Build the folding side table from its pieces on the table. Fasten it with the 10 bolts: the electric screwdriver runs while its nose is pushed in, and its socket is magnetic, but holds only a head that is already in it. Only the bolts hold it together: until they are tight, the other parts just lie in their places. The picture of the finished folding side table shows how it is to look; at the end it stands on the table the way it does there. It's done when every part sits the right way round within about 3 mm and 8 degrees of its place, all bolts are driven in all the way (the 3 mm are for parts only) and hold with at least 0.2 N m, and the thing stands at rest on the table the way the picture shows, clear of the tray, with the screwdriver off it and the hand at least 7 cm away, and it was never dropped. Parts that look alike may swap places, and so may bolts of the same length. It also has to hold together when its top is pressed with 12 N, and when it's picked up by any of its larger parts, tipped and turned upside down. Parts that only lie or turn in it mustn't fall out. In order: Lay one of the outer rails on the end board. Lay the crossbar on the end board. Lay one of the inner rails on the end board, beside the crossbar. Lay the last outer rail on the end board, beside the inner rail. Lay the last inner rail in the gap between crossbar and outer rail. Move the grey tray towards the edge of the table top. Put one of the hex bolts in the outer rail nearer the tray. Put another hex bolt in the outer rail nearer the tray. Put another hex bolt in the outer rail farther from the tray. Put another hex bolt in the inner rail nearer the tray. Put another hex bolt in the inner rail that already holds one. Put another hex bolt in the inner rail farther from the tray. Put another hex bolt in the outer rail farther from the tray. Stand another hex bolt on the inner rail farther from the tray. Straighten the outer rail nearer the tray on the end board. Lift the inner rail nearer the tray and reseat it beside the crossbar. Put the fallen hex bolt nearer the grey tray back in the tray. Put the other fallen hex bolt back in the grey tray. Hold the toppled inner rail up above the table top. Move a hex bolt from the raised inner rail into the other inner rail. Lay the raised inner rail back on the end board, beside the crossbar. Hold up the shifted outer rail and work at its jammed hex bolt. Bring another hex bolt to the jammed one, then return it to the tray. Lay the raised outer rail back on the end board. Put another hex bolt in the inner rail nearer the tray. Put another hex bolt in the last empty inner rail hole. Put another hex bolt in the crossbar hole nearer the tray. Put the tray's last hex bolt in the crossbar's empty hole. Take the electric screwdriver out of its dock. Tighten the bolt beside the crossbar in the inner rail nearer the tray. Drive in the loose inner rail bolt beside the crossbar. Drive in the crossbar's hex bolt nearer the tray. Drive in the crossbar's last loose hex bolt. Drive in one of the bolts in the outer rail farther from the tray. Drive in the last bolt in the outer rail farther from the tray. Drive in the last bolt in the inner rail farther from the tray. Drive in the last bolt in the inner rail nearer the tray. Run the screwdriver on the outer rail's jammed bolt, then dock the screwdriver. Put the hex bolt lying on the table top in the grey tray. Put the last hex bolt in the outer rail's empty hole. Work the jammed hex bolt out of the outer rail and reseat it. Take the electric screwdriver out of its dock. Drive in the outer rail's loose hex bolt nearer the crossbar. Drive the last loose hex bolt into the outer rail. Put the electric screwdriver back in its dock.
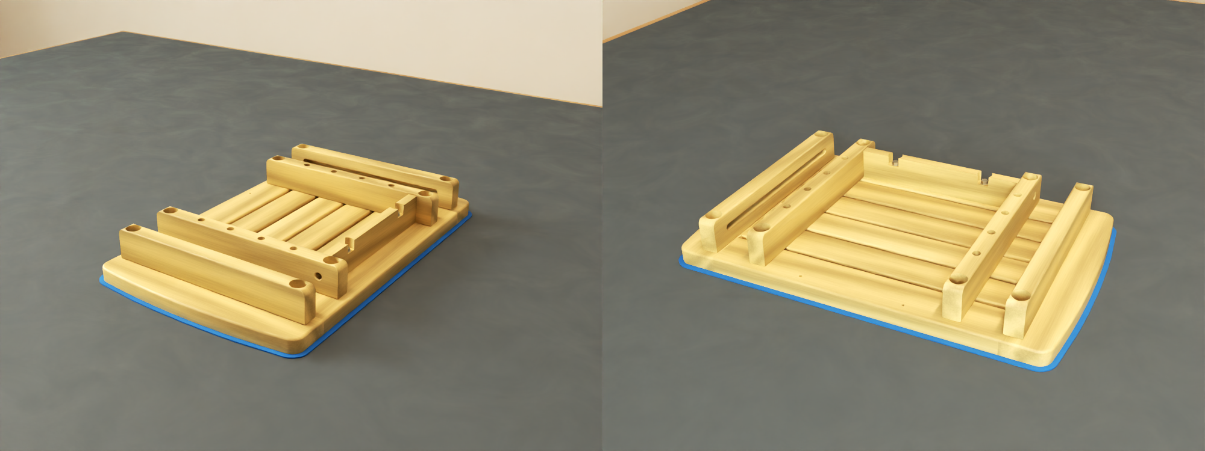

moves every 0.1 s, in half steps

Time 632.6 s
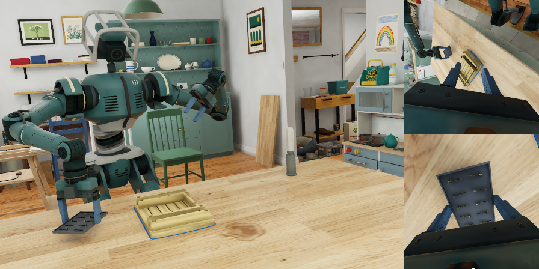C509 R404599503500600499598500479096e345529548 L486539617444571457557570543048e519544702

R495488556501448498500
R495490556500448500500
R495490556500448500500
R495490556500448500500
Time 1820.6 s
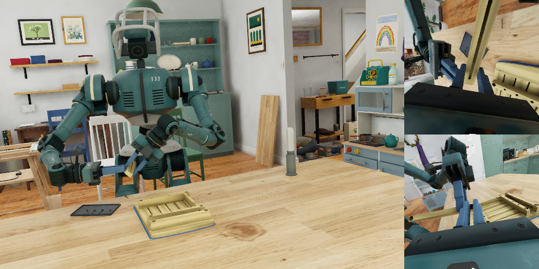C509 R428572552599500512512501401009e342559611 L431577559430571491571570509027e508563622

R504504501
R504504501
R504506501
R506506502
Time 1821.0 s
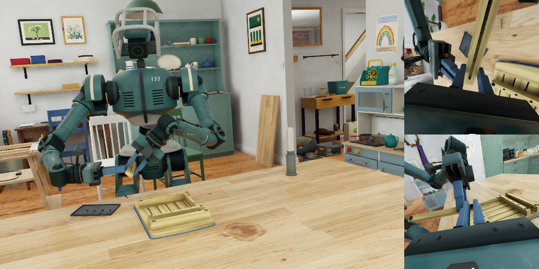C509 R429573552599500512512501401009e342559611 L431577559431572491571570510027e508563622

hold
R506506502
hold
hold
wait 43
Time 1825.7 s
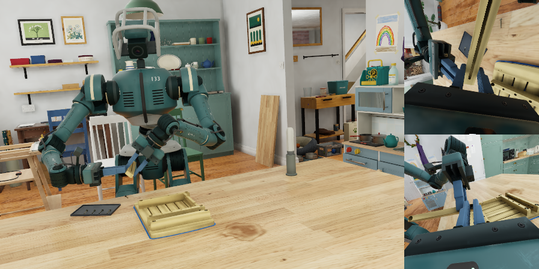C509 R429573552599499512512501401009e342559611 L431577559431572491571570510027e508563622

R505504504502500501491
hold
hold
hold
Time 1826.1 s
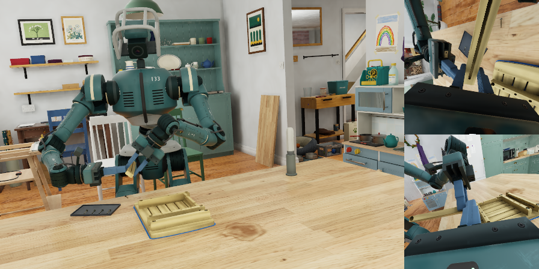C509 R429573552599499512512502401000e342559611 L431577559431572491571570510027e508563622

hold
hold
hold
hold
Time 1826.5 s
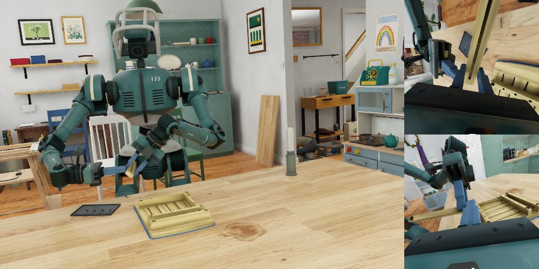C509 R429573552599500512512502401000e342559611 L431577559431572491571570510027e508563622

hold
hold
hold
hold
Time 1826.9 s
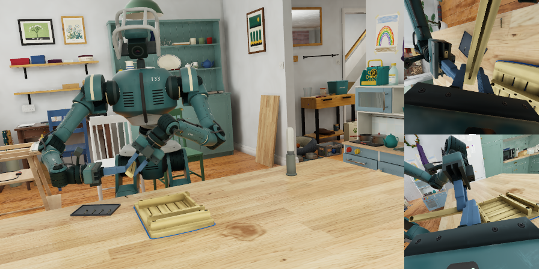C509 R429573552599499512512502401000e342559611 L431577559431572491571570510027e508563622

hold
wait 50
R503504500
R503502500
R500498500499502502500
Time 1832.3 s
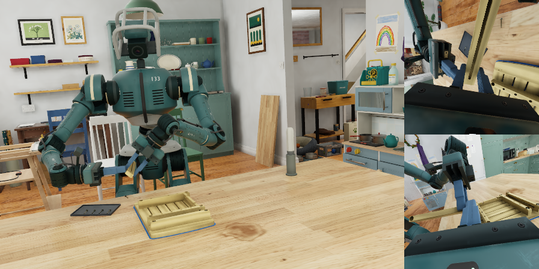C509 R429573552599499512512502401000e342559611 L431577559431572491571570510027e508563622

R496496499
R493494500
R491492498
R491490498
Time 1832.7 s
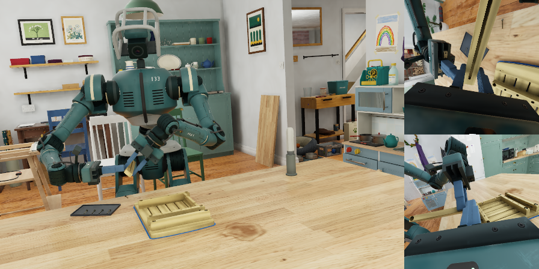C509 R428572552599500512512502401000e341558612 L430577559430571491570570509027e508563622

R491490498
R494494498503498500500
R498498496506494499500
R501500496510490500500
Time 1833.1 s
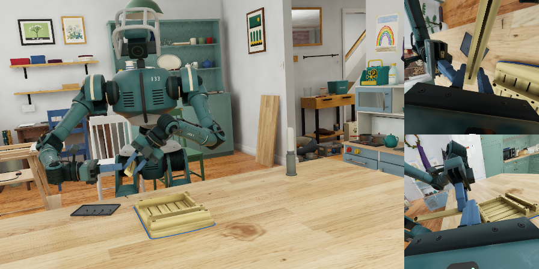C509 R426570552599500513513504401000e341557611 L430577559430571491570570509027e508563622

R502502494514484501500
R503502492519480502500
R504502491522478501500
R504502491522478501500
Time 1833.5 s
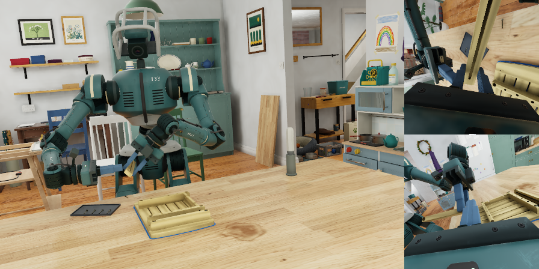C509 R427571550596498527527517405000e349555604 L430577559430571491570570509027e508563622

R503502492520480503500
R505500494516482505500
R504500495512488504500
R501500498506492502530
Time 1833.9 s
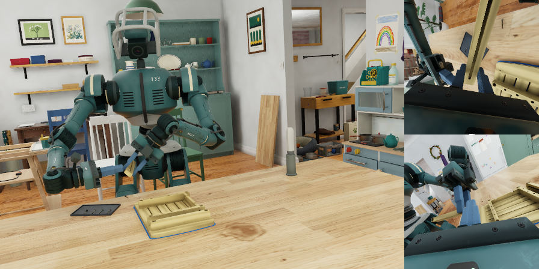C509 R428571549592496538538529412000e361550597 L431577559430571491570570509027e508563622

R500502500
hold
hold
hold
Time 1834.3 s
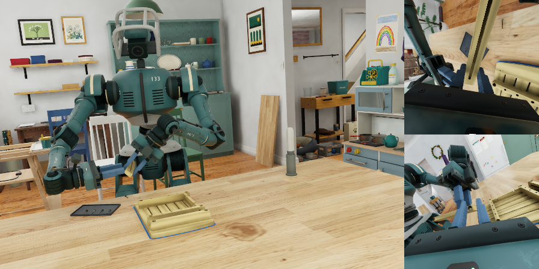C509 R428571549592496540539530413026e363549596 L430577559430571491570570509027e508563622

hold
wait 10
R502502501
R503504500
R504506501
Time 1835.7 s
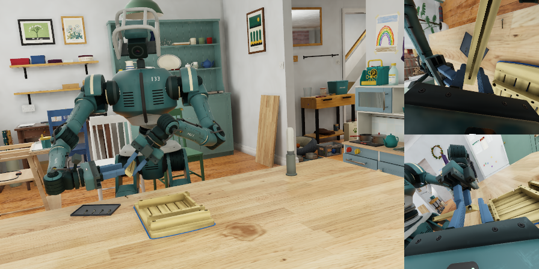C509 R428571549592496540539530413030e363549596 L430577559430571491570570509027e508563622

R506506502
R506506502
R504504501
hold
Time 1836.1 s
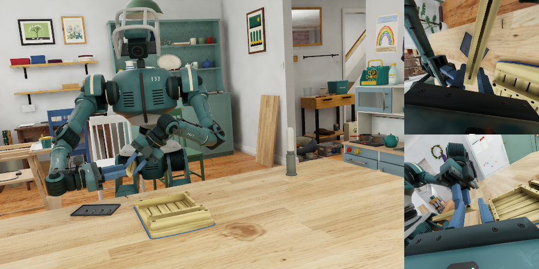C509 R429573549592496540539530413030e364550596 L430577559430571491570570509027e508563622

hold
R500500500
hold
hold
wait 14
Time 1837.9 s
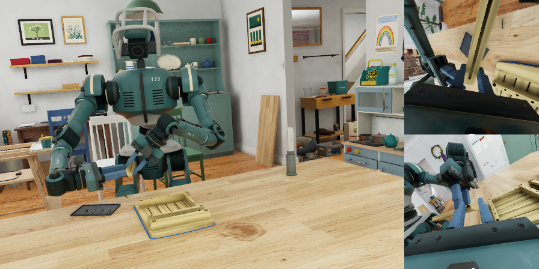C509 R429573549592496540539530413030e364550596 L430577559430571491570570509027e508563622

hold
hold
hold
hold
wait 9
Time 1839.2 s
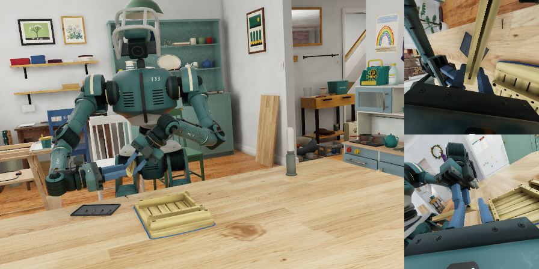C509 R429573549592496540539530413030e364550596 L430577559430571491570570509027e508563622

hold
hold
hold
hold
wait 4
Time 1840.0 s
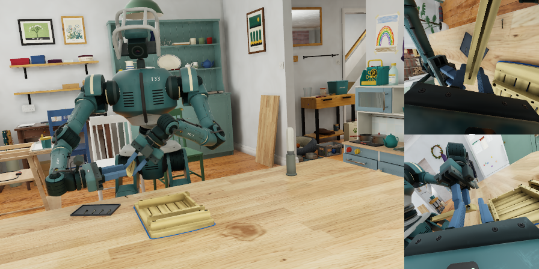C509 R429573549592496540539530413030e364550596 L430577559430571491570570509027e508563622

hold
hold
hold
hold
hold
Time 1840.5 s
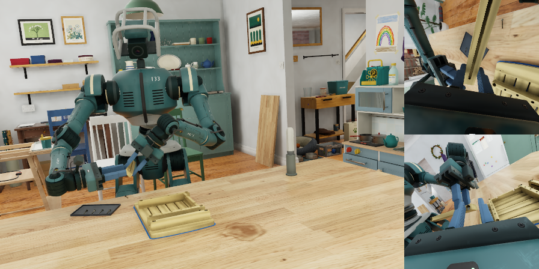C509 R429573549592496540539530413030e364550596 L430577559430571491570570509027e508563622

hold
hold
hold
hold
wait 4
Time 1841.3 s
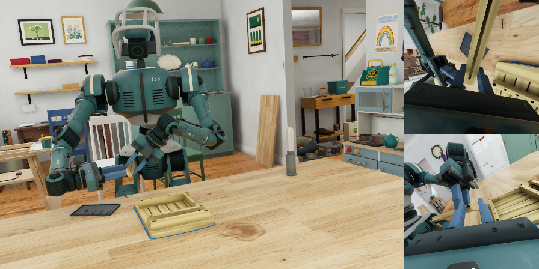C509 R429573549592496540539530413030e364550596 L430577559430571491570570509027e508563622

hold
hold
hold
hold
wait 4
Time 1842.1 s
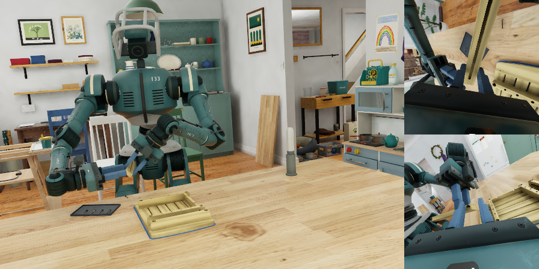C509 R429573549592496540539530413030e364550596 L430577559430571491570570509027e508563622

hold
hold
hold
hold
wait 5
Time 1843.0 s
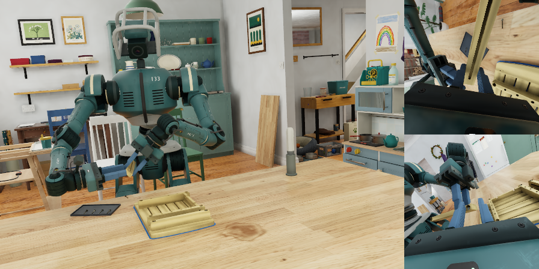C509 R429573549592496540539530413030e364550596 L430577559430571491570570509027e508563622

hold
hold
hold
hold
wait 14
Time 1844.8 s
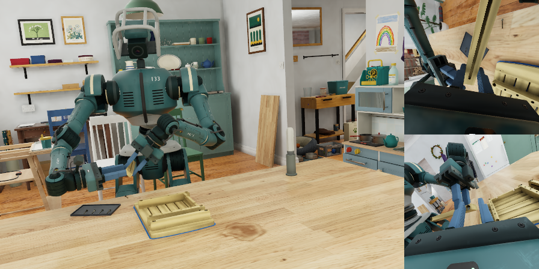C509 R429573549592496540539530413030e364550596 L430577559430571491570570509027e508563622

hold
hold
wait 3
R502500501
R500502503
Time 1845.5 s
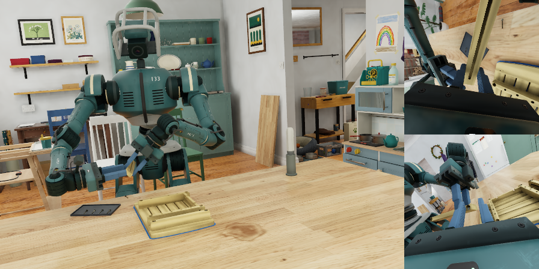C509 R429573549592496540539530413030e364550596 L430577559430571491570570509027e508563622

R500502503
R502502501
hold
R504502501
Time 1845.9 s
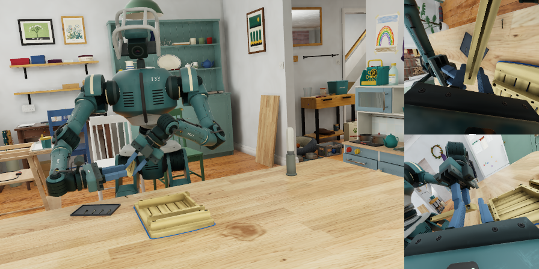C509 R429573549592496540539530413030e364550596 L430577559430571491570570509027e508563622

hold
R503502500
R503502500
R504504501 L500500500
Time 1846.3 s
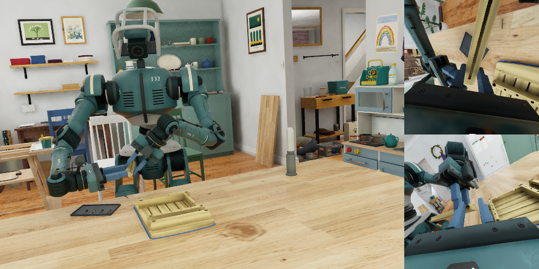C509 R430573549592496540539530413030e365550596 L430577559430571491571570509027e508563622

hold
R503504500
R503502500
hold
